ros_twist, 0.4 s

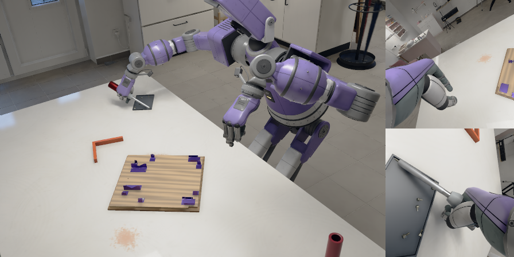R 431 -631 22, -1 -52 -85, 83 46 -30, 0, tips 35 64 102, 20 39 66, 5 39 65, -10 37 59. L 471 330 319, 0 0 -100, -97 -25 0, 5, tips 15 -32 124, 15 -62 125, 7 -44 74, -10 -41 66. Base. Camera 1052 1083 983, -43 -72 -55, -84 54 -6

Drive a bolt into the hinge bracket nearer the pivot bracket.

right_twist: {linear: {x: -0.025, y: -0.001, z: 0.007}, angular: {x: -0.19, y: 0.27, z: -0.19}}
right_gripper: {position: 0.000}
right_thumb: {thumb_x: 0.000, thumb_y: 0.000, thumb_z: 0.000}
right_index: {index_x: 0.000, index_y: 0.000, index_z: 0.000}
right_middle: {middle_x: 0.000, middle_y: 0.000, middle_z: 0.000}
right_ring: {ring_x: 0.000, ring_y: 0.000, ring_z: 0.000}
left_twist: {linear: {x: 0.000, y: 0.000, z: 0.000}, angular: {x: 0.00, y: 0.00, z: 0.00}}
left_gripper: {position: 0.005}
left_thumb: {thumb_x: 0.000, thumb_y: 0.000, thumb_z: 0.000}
left_index: {index_x: 0.000, index_y: 0.000, index_z: 0.000}
left_middle: {middle_x: 0.000, middle_y: 0.000, middle_z: 0.000}
left_ring: {ring_x: 0.000, ring_y: 0.000, ring_z: 0.000}
cmd_vel: {linear: {x: 0.000, y: 0.000}, angular: {z: 0.000}}
